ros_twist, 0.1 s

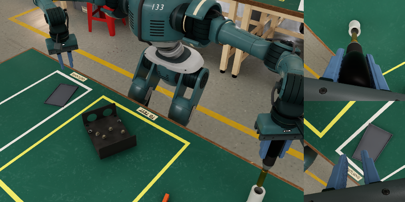R 387 -198 196, 0 -1 -100, 86 -50 0, 24. L 392 631 264, 0 0 -100, 63 -77 0, 36. Base. Camera 961 697 867, -59 -47 -65, -62 79 -1

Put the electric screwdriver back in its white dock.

right_twist: {linear: {x: 0.000, y: 0.000, z: 0.000}, angular: {x: 0.00, y: 0.00, z: 0.00}}
right_gripper: {position: 0.024}
left_twist: {linear: {x: 0.006, y: 0.010, z: -0.033}, angular: {x: 0.00, y: 0.00, z: 0.00}}
left_gripper: {position: 0.000}
cmd_vel: {linear: {x: 0.000, y: 0.000}, angular: {z: 0.00}}
